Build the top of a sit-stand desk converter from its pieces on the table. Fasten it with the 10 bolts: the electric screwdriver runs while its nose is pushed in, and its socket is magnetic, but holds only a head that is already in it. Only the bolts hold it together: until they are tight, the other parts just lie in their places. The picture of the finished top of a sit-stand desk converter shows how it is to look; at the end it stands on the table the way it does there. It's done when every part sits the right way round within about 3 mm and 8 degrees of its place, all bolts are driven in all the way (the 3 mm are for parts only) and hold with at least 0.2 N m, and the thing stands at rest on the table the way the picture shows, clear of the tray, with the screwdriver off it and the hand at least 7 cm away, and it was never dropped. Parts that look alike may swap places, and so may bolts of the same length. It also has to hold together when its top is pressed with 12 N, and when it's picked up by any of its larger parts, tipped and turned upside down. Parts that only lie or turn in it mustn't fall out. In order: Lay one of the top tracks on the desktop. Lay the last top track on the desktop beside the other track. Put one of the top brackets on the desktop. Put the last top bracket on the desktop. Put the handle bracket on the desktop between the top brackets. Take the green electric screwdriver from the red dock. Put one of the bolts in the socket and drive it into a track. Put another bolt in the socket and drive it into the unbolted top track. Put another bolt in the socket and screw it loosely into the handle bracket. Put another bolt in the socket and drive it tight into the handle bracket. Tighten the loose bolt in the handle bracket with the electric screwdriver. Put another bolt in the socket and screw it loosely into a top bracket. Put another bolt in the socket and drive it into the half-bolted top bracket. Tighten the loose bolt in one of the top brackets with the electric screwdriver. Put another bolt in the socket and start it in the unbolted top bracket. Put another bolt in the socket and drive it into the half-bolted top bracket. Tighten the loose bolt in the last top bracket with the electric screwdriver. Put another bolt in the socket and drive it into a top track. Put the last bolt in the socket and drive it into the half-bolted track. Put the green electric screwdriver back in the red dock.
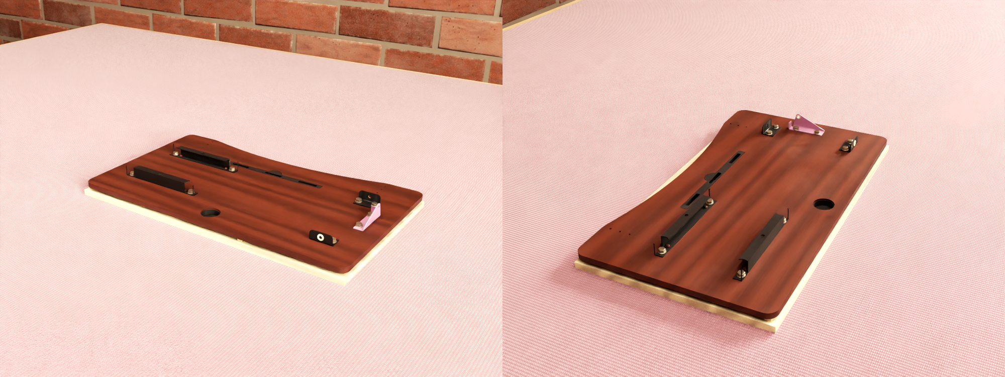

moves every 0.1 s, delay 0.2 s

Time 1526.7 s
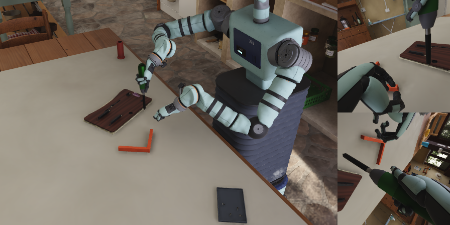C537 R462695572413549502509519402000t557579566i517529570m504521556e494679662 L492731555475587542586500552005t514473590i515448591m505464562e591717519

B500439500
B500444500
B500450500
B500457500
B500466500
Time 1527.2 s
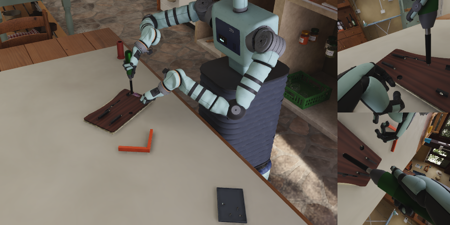C537 R445695602413549501509519402000t557579566i517529570m504521556e478679692 L475731585475587542586500552005t514473590i515448591m505464562e574717549

B500475500
B500484500
hold
hold
hold
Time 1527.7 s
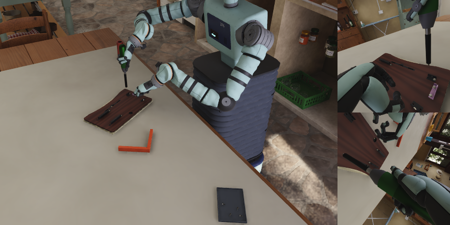C537 R438695615413549501509519402000t557579566i517529570m504521556e469679707 L468731597475587542586500552005t514473590i515448591m505464562e566717564

hold
hold
hold
hold
hold
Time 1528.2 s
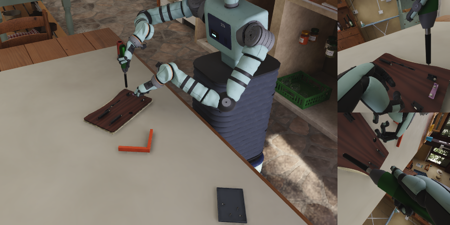C537 R438695614413549502509519402000t557579566i517529570m504521556e469679708 L468731597475587542586500552005t514473590i515448591m505464562e566717565

hold
hold
hold
hold
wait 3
R502499500 L501500500
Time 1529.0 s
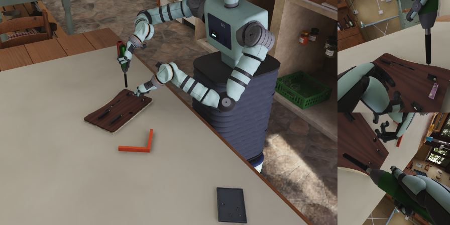C537 R438695614413549502509519402000t557579566i517529570m504521556e469679708 L468731597475587542586500552005t514473590i515448591m505464562e566717564

R502500500 L502502500
R502503500 L502506500
R502505500 L502509500
R502506501 L502510500
R502507501 L502510500
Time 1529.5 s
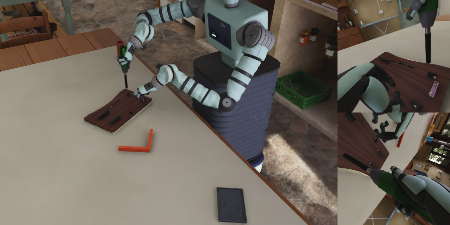C537 R438697614413549502509519402000t557579566i517529570m504521556e469680708 L469733597475587542586500552005t514473590i515448591m505464562e566718565

R502507500 L502508501
R502506500 L502505501
R502504500
R502502500
R502500500
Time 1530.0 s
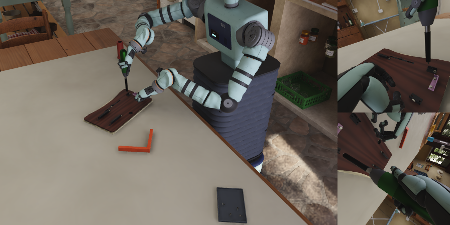C537 R438702614413549502509519402000t557579566i517529570m504521556e470682708 L469738597475587542586500552005t514473590i515448591m505464562e568719565

hold
hold
hold
hold
hold
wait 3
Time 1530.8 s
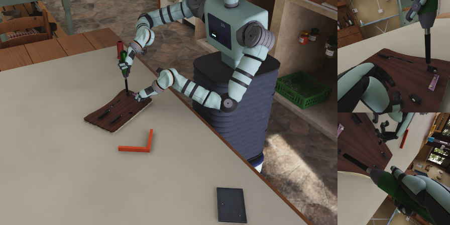C537 R439703614413549502509519402000t557579566i517529570m504521556e471683708 L469738597475587542586500552005t514473590i515448591m505464562e568719565

hold
hold
hold
hold
hold
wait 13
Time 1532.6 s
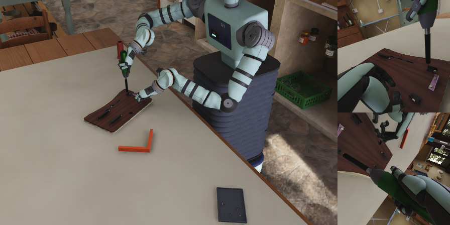C537 R439703614413549502509519402000t557579566i517529570m504521556e471683708 L469738597475587542586500552005t514473590i515448591m505464562e568719565

hold
hold
hold
hold
hold
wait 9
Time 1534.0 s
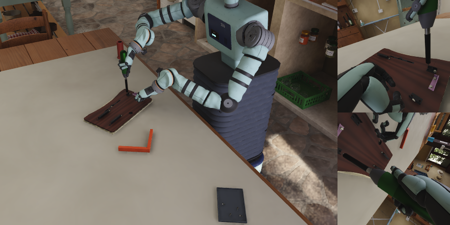C537 R439703614413549502509519402000t557579566i517529570m504521556e471683708 L469738597475587542586500552005t514473590i515448591m505464562e568719565

hold
hold
hold
hold
hold
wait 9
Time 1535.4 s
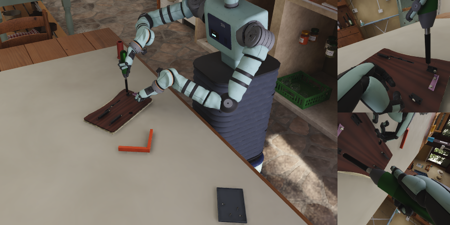C537 R439703614413549502509519402000t557579566i517529570m504521556e471683708 L469738597475587542586500552005t514473590i515448591m505464562e568719565

hold
hold
hold
hold
hold
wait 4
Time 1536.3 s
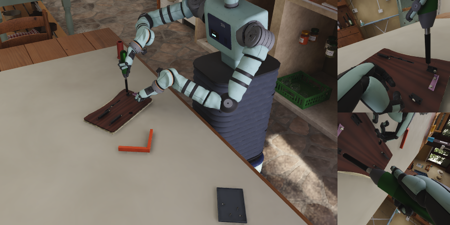C537 R439703614413549502509519402000t557579566i517529570m504521556e471683708 L469738597475587542586500552005t514473590i515448591m505464562e568719565

hold
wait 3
R503500500
R504505499
R504506499
R503503499
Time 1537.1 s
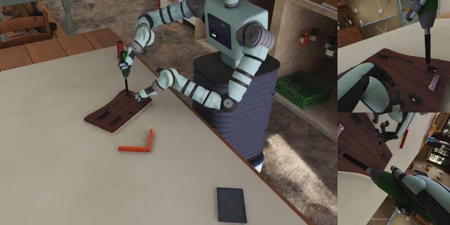C537 R439703614413549502509519402000t557579566i517529570m504521556e471683708 L469738597475587542586500552005t514473590i515448591m505464562e568719565

R502501500
hold
hold
hold
hold
